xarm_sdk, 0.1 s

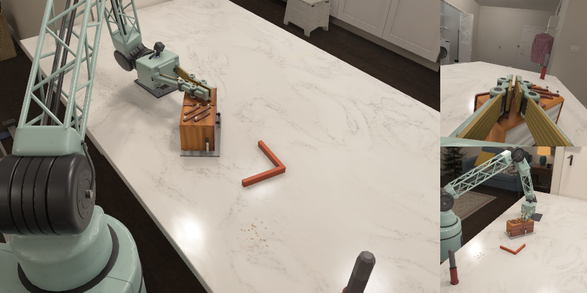R 625 -103 131, -45 -89 0, -89 45 2, 6. Base. Camera -384 -426 822, 73 20 -65, 26 -97 0
arm.set_servo_cartesian([624.5, -102.6, 131.1, 97.1, -88.6, -33.6])
arm.set_gripper_position(31)
base.move(0.0, 0.0, 0.0)

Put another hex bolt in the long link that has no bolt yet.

arm.set_servo_cartesian([624.5, -102.6, 133.1, 103.5, -88.6, -40.0])
arm.set_gripper_position(26)
base.move(-0.1, -0.1, 0.0)
